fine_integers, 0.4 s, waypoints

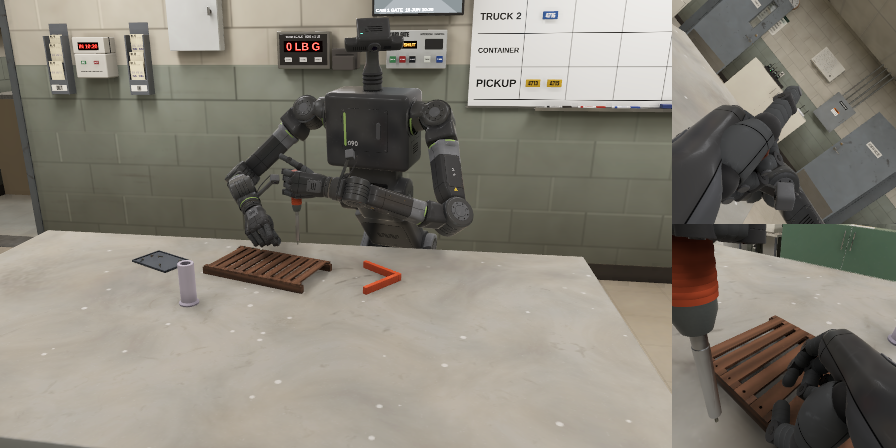R 486 -96 51, -5 57 -82, 90 38 21, 6, tips 17 32 106, 18 62 108, 6 44 74, -10 40 66, -21 39 60. L 399 -117 249, -42 -90 9, -90 41 -11, 0, tips 68 -94 80, 22 -41 72, 5 -34 64, -11 -32 63, -28 -42 72. Base. Camera 1817 688 618, -87 -39 -31, -41 91 -1
48577,-9601,5098,-14192,-22888,-6800,589,1741,3188,10625,1817,6198,10809,615,4356,7430,-957,3978,6558,-2093,3877,5964,39915,-11731,24858,7640,-13708,9985,0,6772,-9411,7971,2169,-4068,7213,518,-3436,6431,-1110,-3248,6264,-2841,-4244,7226,0,0,0

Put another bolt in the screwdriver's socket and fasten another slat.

48599,-9977,5047,-14171,-22860,-6832,583,1815,3192,10709,1802,6123,10802,610,4358,7413,-962,4021,6504,-2123,3936,5900,39941,-12205,24819,7669,-13760,9962,0,6476,-9535,8010,2266,-4254,6806,564,-3739,6020,-1123,-3434,5918,-2848,-4251,7070,1779,-7859,1363
